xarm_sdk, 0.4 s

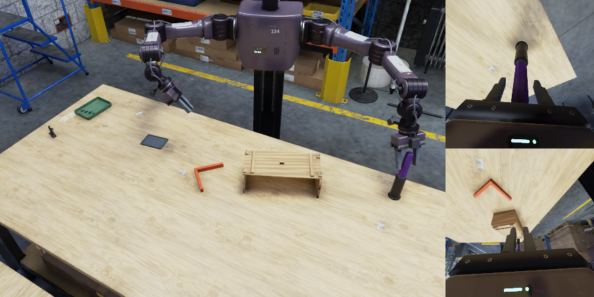R 484 -290 263, 5 65 -76, -100 8 0, 14. L 620 572 182, 32 15 -94, -42 91 0, 60. Base. Camera 1763 127 1189, -74 -16 -65, -18 98 -4
right.set_servo_cartesian([484.3, -290.2, 262.8, 179.7, 40.6, -94.7])
right.set_gripper_position(109)
left.set_servo_cartesian([619.9, 572.1, 182.0, -179.9, 20.6, -155.0])
left.set_gripper_position(460)
base.move(0.0, 0.0, 0.0)

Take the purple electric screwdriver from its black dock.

right.set_servo_cartesian([484.3, -290.1, 262.9, 179.7, 40.6, -94.7])
left.set_servo_cartesian([622.1, 571.9, 177.7, -179.8, 20.6, -154.9])
left.set_gripper_position(151)
base.move(-0.1, -0.2, 0.0)
